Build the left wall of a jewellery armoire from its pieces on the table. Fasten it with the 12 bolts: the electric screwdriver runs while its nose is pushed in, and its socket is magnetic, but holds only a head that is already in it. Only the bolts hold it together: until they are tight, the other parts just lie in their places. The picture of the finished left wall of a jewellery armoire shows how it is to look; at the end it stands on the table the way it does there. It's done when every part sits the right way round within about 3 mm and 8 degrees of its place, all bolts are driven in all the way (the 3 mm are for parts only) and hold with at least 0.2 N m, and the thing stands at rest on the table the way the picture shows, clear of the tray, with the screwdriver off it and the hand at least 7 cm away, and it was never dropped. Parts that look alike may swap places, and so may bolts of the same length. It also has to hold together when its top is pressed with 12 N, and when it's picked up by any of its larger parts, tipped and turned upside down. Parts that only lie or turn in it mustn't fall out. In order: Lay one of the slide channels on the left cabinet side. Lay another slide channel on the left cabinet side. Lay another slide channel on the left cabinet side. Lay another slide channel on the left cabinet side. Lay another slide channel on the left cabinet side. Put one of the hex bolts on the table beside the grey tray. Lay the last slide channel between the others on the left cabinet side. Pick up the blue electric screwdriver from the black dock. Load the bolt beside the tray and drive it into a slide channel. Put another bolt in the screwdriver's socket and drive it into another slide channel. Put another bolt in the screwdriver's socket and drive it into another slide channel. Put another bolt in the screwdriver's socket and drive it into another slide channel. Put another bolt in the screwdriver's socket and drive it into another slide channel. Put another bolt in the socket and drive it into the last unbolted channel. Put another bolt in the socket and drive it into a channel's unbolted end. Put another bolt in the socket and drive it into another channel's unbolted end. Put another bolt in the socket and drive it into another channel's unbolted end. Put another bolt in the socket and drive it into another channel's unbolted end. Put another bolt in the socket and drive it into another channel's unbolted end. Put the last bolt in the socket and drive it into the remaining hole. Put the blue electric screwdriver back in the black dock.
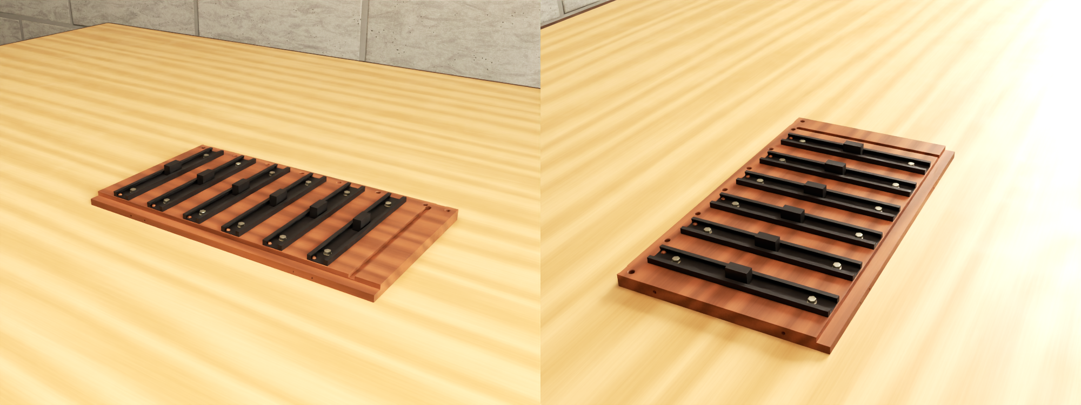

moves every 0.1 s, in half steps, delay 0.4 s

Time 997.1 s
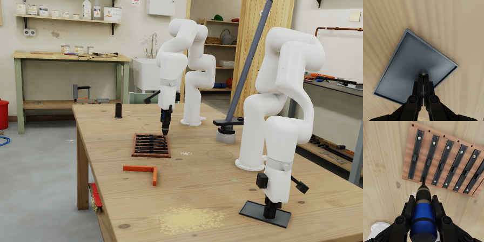C516 R491605618499600500464500593031e519508715 L580638487497600499514500401002e597508563

hold
hold
hold
hold
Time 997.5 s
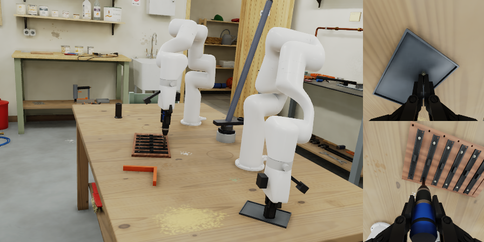C516 R491605618499600499464500593031e519508715 L580638487497600499514500401002e597508563

hold
hold
hold
hold
